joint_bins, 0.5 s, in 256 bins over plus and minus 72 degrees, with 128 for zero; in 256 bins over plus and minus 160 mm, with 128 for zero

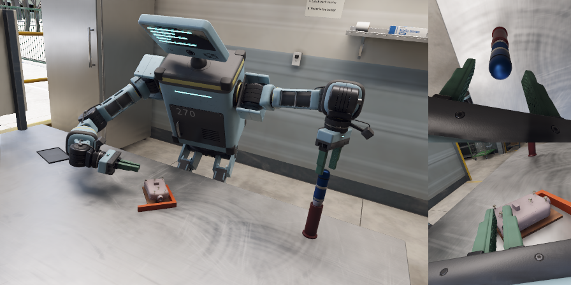R joints 78 35 -59 78 -41 73 -91, 498 -72 88, -31 94 -14, 95 31 0, 10. L joints 151 73 -110 77 96 -101 -116, 488 571 241, 0 0 -100, 87 -50 0, 64. Torso joints 361. Base. Camera 1410 498 603, -90 -28 -35, -33 94 10

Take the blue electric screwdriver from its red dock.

128 128 128 128 128 128 128 23 119 131 127 132 126 138 129 112 128 128 128 128
